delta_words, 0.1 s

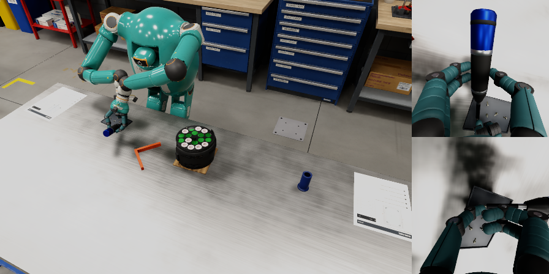R -453 988 1241, -3 95 -32, -10 -32 -94, 0, tips 0 1 145, 12 11 108, -12 11 109. L -466 932 1102, -36 85 -38, -93 -29 24, 28, tips 0 23 145, 12 -22 146, -12 -22 146. Base. Camera 1007, 0 67 74, 100 1 0

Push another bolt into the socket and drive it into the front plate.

R right 0t500500501i500501500m500500500 L right 1 up 1 cw 4 tipleft 7 close 15t500476490i500520492m500518493 B500500500
